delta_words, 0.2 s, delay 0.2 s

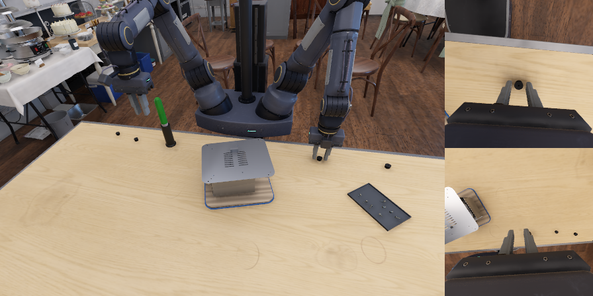R -291 377 632, -1 100 0, -97 0 26, 20. L 322 638 637, -1 100 0, 97 1 -26, 30. Camera 657, -6 66 75, 100 8 0

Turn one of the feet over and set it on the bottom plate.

L down 1 tipaway 0 close 18
